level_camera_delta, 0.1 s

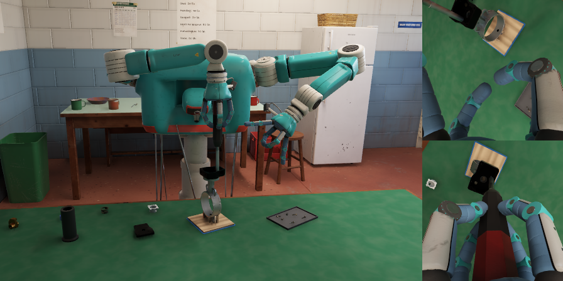R 23 256 1111, 3 100 0, 15 -1 -99, 21, tips 0 -16 123, 17 0 123, 0 18 123, -18 0 122. L 176 343 1172, -67 71 -21, -24 6 97, 9, tips 0 11 111, 96 0 108, 0 -11 111, -90 0 114. Base. Camera 587, 0 27 96, 100 -1 0

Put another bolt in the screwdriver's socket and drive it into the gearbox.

R500504499500500500485t500521487i470504479m501468478r528504482 L500500500500500500501t500500500i500500500m500500500r497500497 B500500500
